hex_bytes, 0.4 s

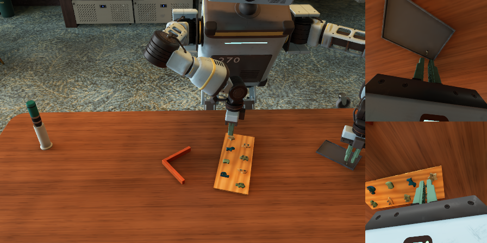R 194 832 970, 0 100 -1, 24 0 97, 6. L 628 849 832, -4 100 -9, 88 -1 -47, 11. Base. Camera 893, 0 63 78, 100 0 0

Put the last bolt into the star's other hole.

800800800800800800FF980C80382E80980A809E5B800800800
